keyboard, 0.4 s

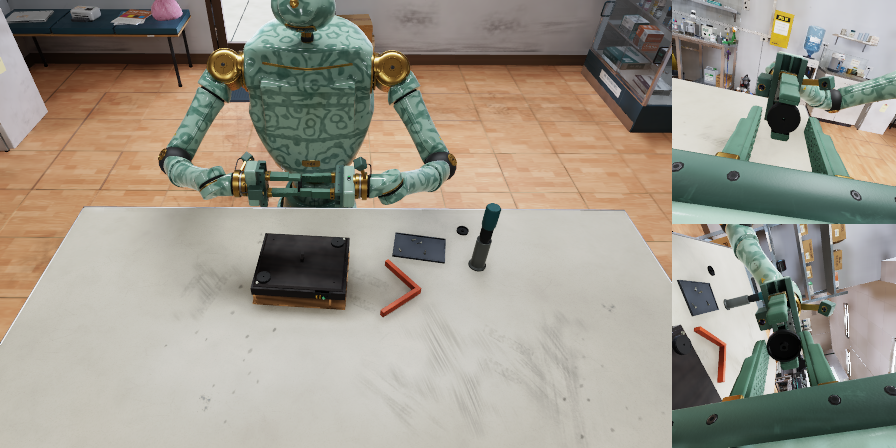R -99 732 937, 100 1 -3, 1 -100 -1, 35. L -75 732 936, -100 0 3, 3 0 100, 47. Base. Camera 991, 0 68 74, 100 0 0

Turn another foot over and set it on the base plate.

R> x6 L> a5
